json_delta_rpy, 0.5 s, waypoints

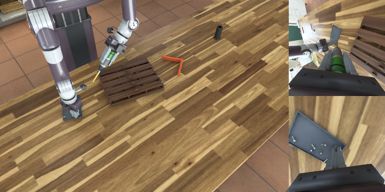R 475 -227 20, 0 0 -100, 85 52 0, 4. L 392 4 209, 9 -70 -71, 10 71 -69, 33. Base. Camera 1247 -292 1022, -54 33 -77, 51 86 1

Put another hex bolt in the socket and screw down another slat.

{"right": {"position": {"x": -10.1, "y": 10.0, "z": -1.8}, "rotation": {"roll": 0.0, "pitch": 0.2, "yaw": -18.6}, "grip": 0.07}, "left": {"position": {"x": -0.1, "y": 0.4, "z": 0.9}, "rotation": {"roll": -0.1, "pitch": 0.0, "yaw": 0.0}, "grip": 0.01}, "base": {"forward": -0.1, "left": 0.1, "turn_left": 0.0}}
